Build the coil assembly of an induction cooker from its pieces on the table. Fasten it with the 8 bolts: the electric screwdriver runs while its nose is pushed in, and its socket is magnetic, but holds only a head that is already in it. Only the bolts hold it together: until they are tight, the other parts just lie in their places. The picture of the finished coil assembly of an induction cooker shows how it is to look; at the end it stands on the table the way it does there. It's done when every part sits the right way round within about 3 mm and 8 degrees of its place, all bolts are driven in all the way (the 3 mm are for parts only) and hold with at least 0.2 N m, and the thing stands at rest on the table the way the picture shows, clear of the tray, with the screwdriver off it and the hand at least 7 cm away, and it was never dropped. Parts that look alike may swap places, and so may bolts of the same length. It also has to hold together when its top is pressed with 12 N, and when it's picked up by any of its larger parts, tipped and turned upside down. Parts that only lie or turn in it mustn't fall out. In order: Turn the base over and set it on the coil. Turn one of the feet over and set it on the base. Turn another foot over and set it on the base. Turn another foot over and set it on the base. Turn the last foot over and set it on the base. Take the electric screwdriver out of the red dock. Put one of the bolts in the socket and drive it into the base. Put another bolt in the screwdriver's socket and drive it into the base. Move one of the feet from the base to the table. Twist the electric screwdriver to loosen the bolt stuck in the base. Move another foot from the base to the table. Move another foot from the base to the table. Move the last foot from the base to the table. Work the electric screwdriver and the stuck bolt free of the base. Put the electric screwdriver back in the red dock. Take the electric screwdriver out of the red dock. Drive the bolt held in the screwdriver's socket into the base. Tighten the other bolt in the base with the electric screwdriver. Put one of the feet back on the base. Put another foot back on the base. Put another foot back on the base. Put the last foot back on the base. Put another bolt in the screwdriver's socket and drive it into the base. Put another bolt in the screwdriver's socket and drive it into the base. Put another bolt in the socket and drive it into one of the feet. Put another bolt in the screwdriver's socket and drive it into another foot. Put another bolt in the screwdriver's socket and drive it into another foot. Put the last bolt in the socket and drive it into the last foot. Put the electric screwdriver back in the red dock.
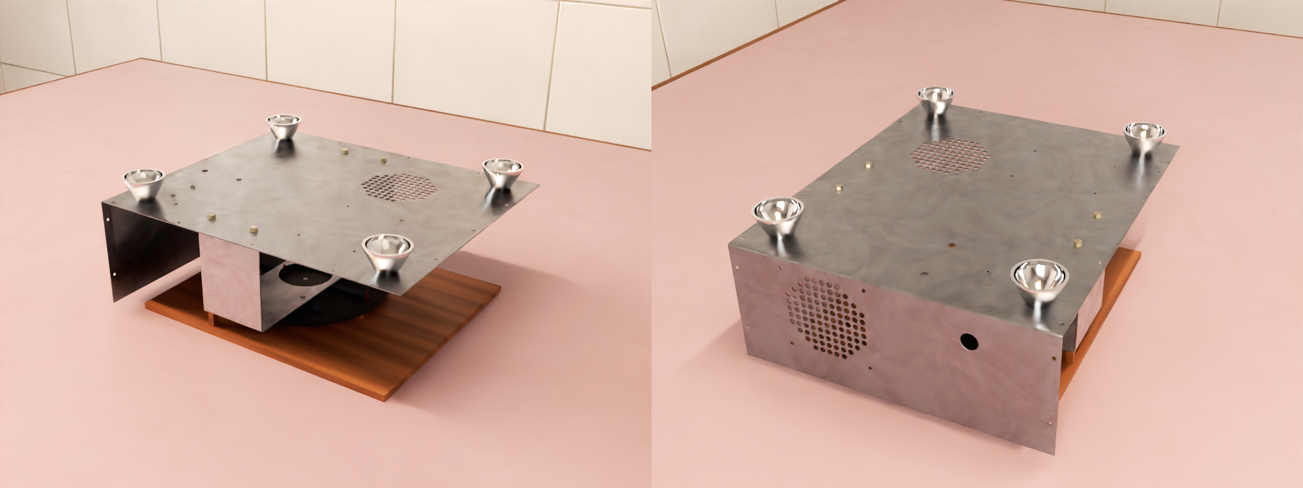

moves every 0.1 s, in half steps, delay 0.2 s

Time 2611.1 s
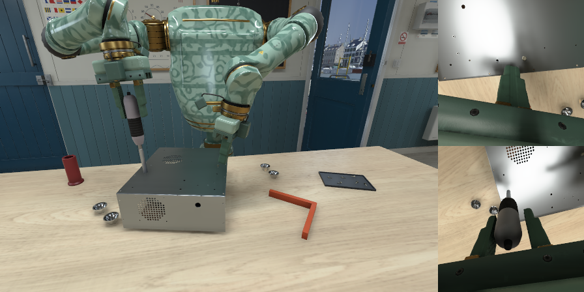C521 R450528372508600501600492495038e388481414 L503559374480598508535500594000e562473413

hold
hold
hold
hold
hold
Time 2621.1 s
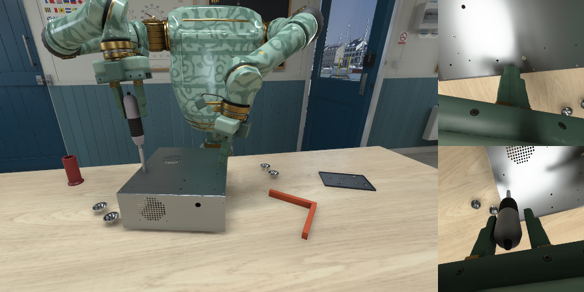C521 R450528372508600501600492495038e388481414 L503559374480598508535500594000e562473413

hold
hold
hold
hold
hold
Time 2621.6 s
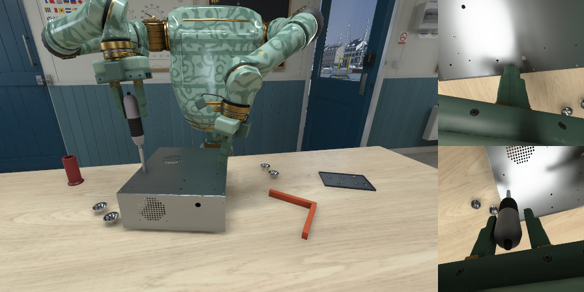C521 R450528372508600501600492495038e388481414 L503559374480598508535500594000e562473413

hold
hold
hold
hold
hold
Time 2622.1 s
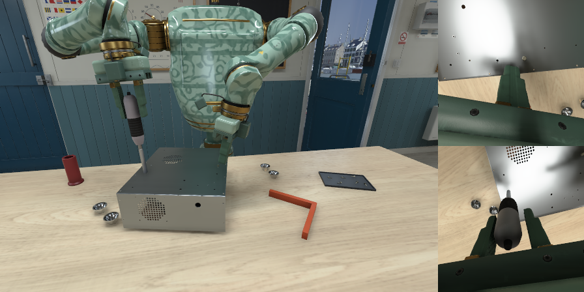C521 R450528372508600501600492495038e388481414 L503559374480598508535500594000e562473413

hold
hold
hold
hold
hold
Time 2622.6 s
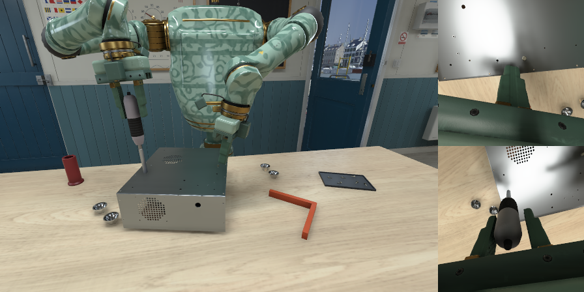C521 R450528372508600501600492495038e388481414 L503559374480598508535500594000e562473413

hold
hold
hold
hold
hold
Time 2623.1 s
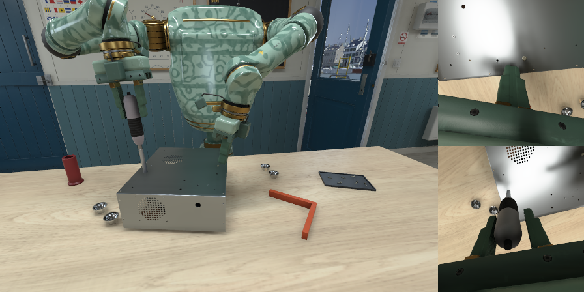C521 R450528372508600501600492495038e388481414 L503559374480598508535500594000e562473413

hold
hold
hold
hold
hold
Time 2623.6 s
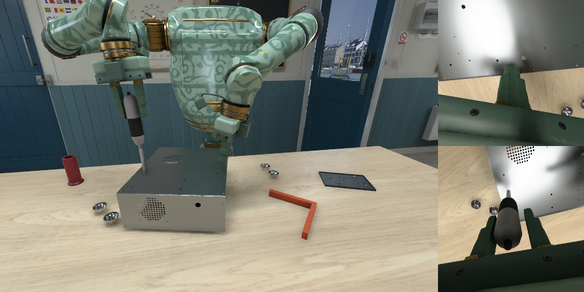C521 R450528372508600501600492495038e388481414 L503559374480598508535500594000e562473413

hold
hold
hold
hold
hold
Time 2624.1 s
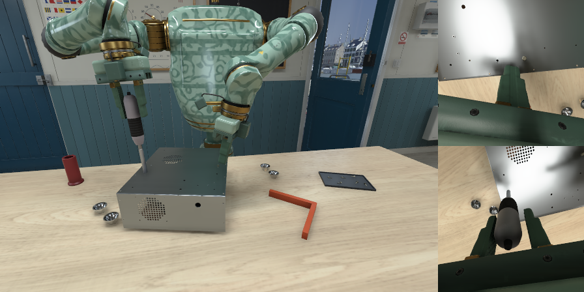C521 R450528372508600501600492495038e388481414 L503559374480598508535500594000e562473413

hold
hold
hold
hold
hold
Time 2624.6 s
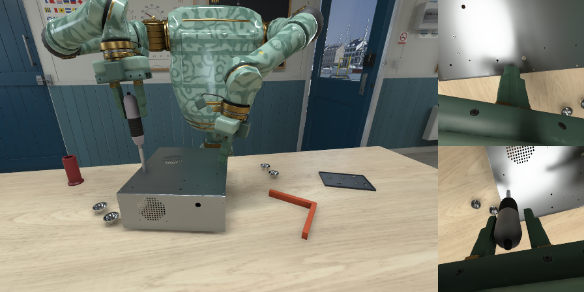C521 R450528372508600501600492495038e388481414 L503559374480598508535500594000e562473413

hold
hold
hold
hold
hold
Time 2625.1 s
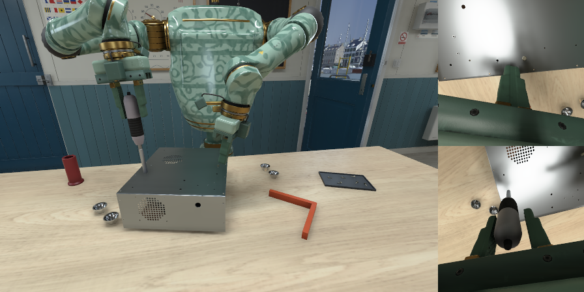C521 R450528372508600501600492495038e388481414 L503559374480598508535500594000e562473413

hold
hold
hold
hold
hold
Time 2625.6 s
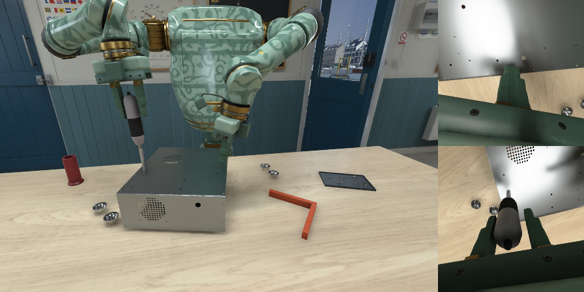C521 R450528372508600501600492495038e388481414 L503559374480598508535500594000e562473413

hold
hold
hold
R501498502500500500520
hold
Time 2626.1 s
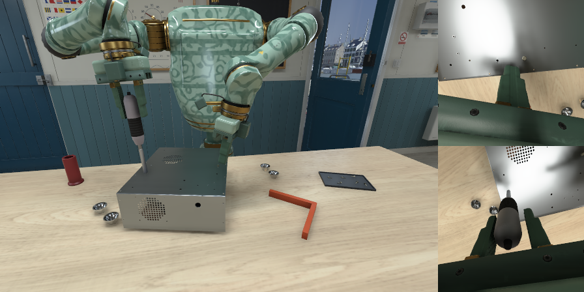C521 R450528372508600501600492495038e388481414 L503559374480598508535500594000e562473413

hold
hold
hold
R498504501
R498508501498500501500
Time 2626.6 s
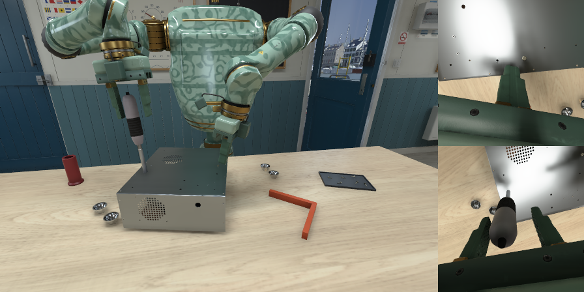C521 R450528372508600501600492495058e388480414 L503559374480598508535500594000e562473413

R498510501
R497512502497500502500
R497512502
R499510503499500503500
R499506503
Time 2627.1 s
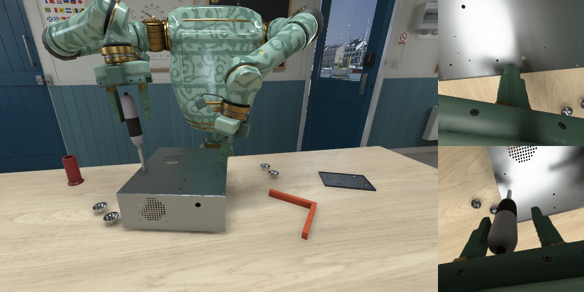C521 R449531372507600499600493495058e387482415 L503559374480598508535500594000e562473413

hold
hold
hold
hold
hold
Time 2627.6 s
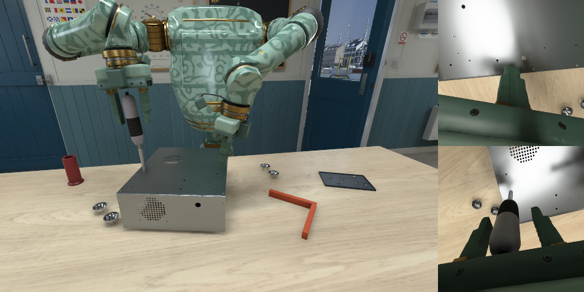C521 R449532372506600499600494495058e387482415 L503559374480598508535500594000e562473413

hold
R501498502 L503498501
R505498501 L505498501 B500498500
R511500503 L508500502 B500496500
R511500503 L511500503 B500494500
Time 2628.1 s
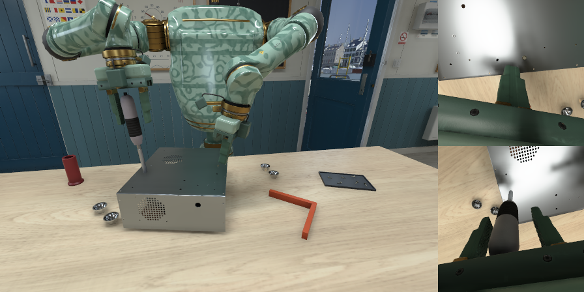C521 R450531372506600499600494495058e387482415 L504559374480598508535500594000e562473413

R515500502 L516498504 B500492500
R521498504 L521498504 B500490500
R524498504 L525500503 B500488500
R526500505 L525500503 B500487501
R526500505 L526498505 B500486501
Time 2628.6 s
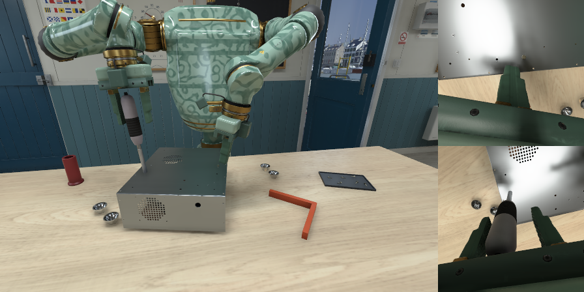C521 R450531372506600499600494495058e385483412 L504559374480598508535500594000e562472413

R529498506 L531498505 B500485500
R531498505 L531500505 B500484500
R531500505 L529500506 B500485500
R529500506 L529498506 B500485500
R529498506 L531498505 B500486500
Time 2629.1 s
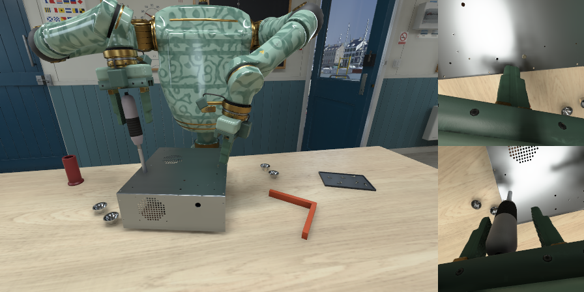C521 R450532372506600499600494495058e383484406 L504559374480598508535500594000e561471413

R526498505 L525500506 B500487501
R524498504 L524500504 B500488501
R518498503 L518500503 B500490500
R515500502 L516500504 B500492500
R512500504 L512498504 B500494500
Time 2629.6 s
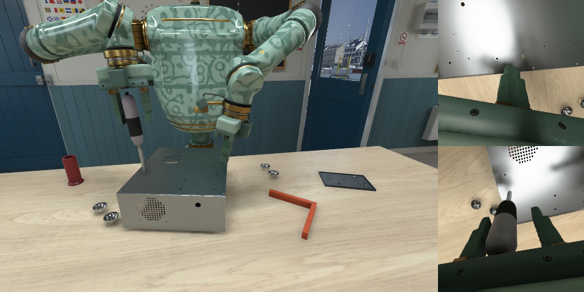C521 R450531372506600499600494495058e381484403 L504559374480598508535500594000e560470414

R509498504 L508498502 B500496500
hold
L503500501
hold
hold
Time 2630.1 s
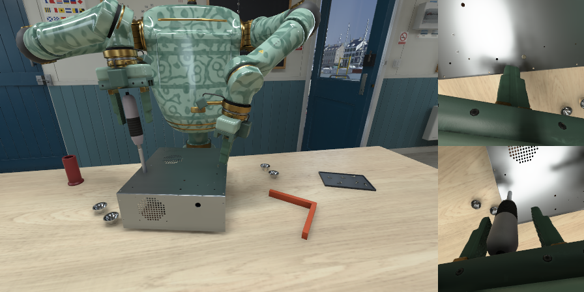C521 R450531372506600499600494495058e381484402 L504559374480598508535500594000e560470414

hold
hold
hold
hold
hold
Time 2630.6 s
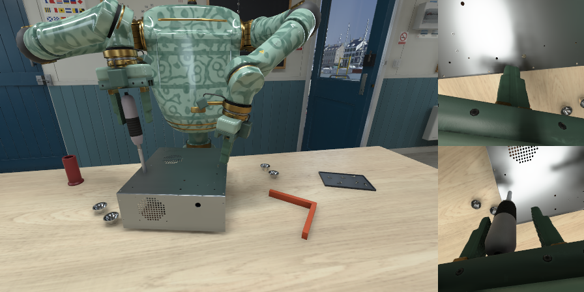C521 R450531372506600499600494495058e381484402 L504559374480598508535500594000e560470414

hold
hold
hold
hold
hold
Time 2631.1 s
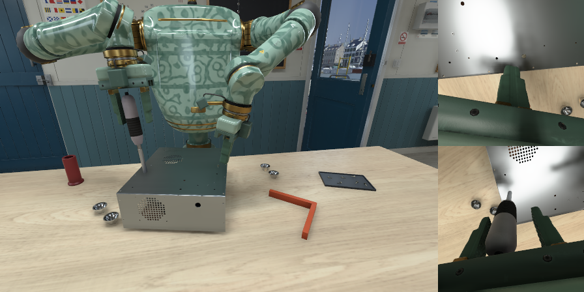C521 R450531372506600499600494495058e381484402 L504559374480598508535500594000e560470414

hold
hold
hold
hold
hold
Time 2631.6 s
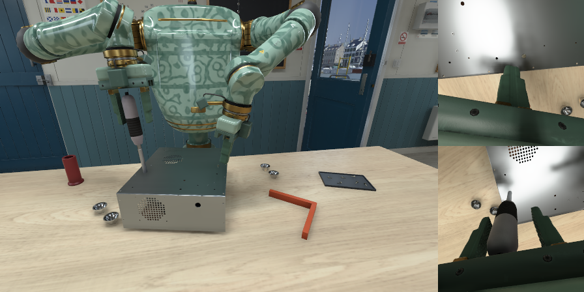C521 R450531372506600499600494495058e381484402 L504559374480598508535500594000e560470414

hold
hold
hold
hold
hold
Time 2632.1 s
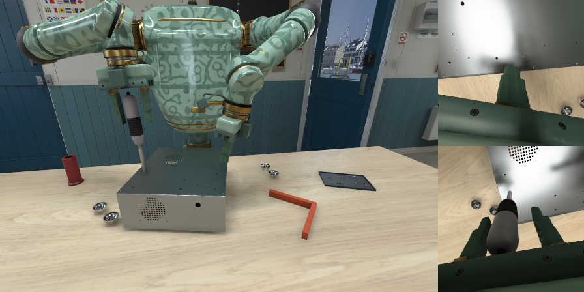C521 R450531372506600499600494495058e381484402 L504559374480598508535500594000e560470414

hold
hold
hold
hold
hold
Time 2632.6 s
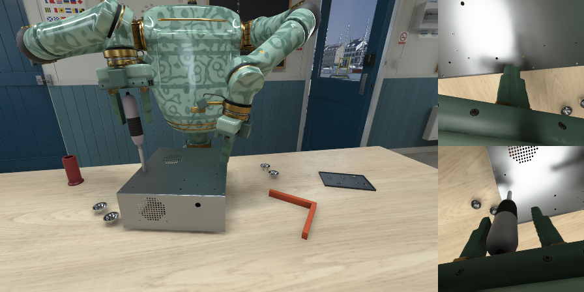C521 R450531372506600499600494495058e381484402 L504559374480598508535500594000e560470414

hold
hold
hold
hold
hold
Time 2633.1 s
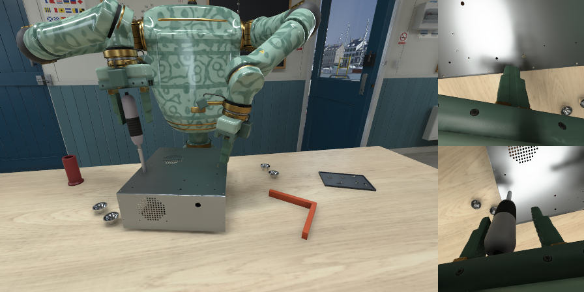C521 R450531372506600499600494495058e381484402 L504559374480598508535500594000e560470414

hold
hold
hold
hold
hold
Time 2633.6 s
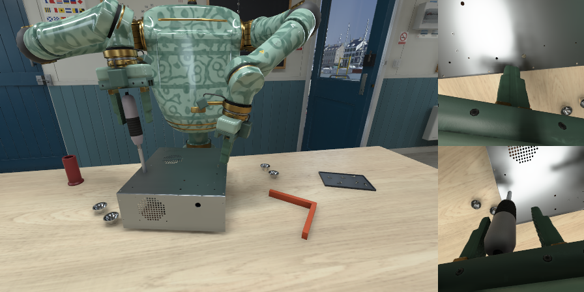C521 R450531372506600499600494495058e381484402 L504559374480598508535500594000e560470414

hold
hold
hold
hold
hold
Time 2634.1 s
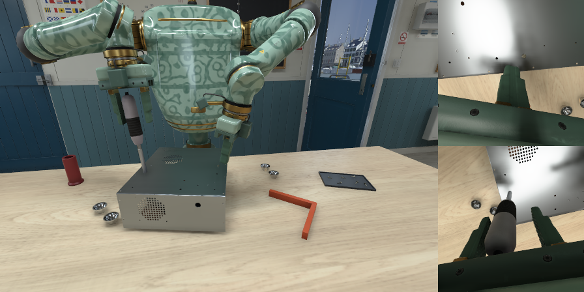C521 R450531372506600499600494495058e381484402 L504559374480598508535500594000e560470414

R498498501500506500496
R497498502502520499500
R497500502502530499500
R497500502502534499500
R497500502501534497500
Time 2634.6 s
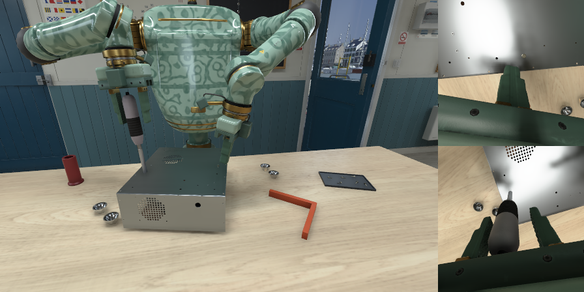C521 R450531372506600499598494482054e380485402 L504559374480598508535500594000e560470414

R498502501501534497500
R498500501502534499500
R499500503502534499500
R499500503502534499500
R498500501502534499500
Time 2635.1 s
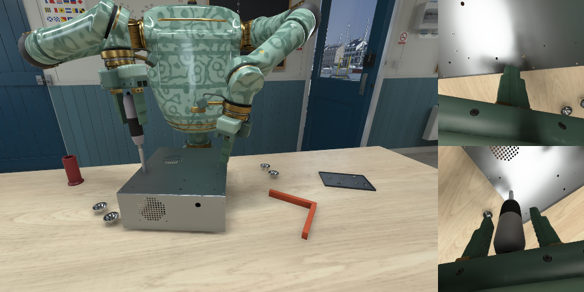C521 R449532372508600498586492450054e379488403 L504559374480598508535500594000e560470414

R498500501503536498500
R498500501503534498500
R498500501502534499500
R501498502502534499500
R501498502503534501500
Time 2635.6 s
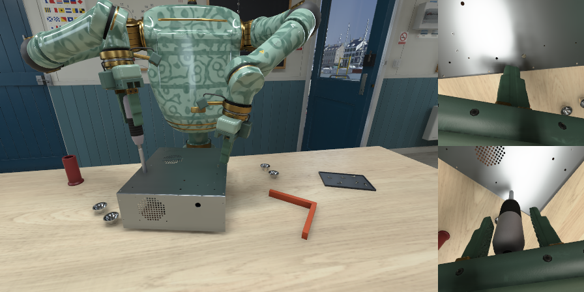C521 R448532372509600498562493422054e379491404 L504559374480598508535500594000e560470414

R499500503503534501500
R499500503503534498500
R499498503503534498500e498498501
R500498500503534501500
R500498500503534501500
